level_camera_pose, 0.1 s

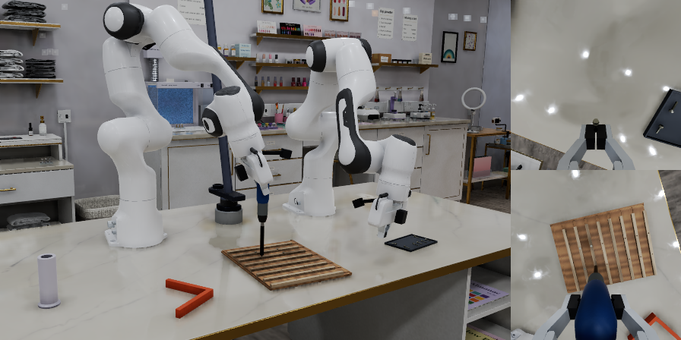R 24 296 1396, 34 94 9, 24 1 -97, 34. L 377 441 1466, -16 99 0, 57 9 82, 2. Camera 509, 0 17 98, 100 -1 0
R506574599534594509524501403034 L594610617484599500557509582002

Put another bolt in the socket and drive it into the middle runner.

R506574599534594509524501403000 L583610609474597499546513588003
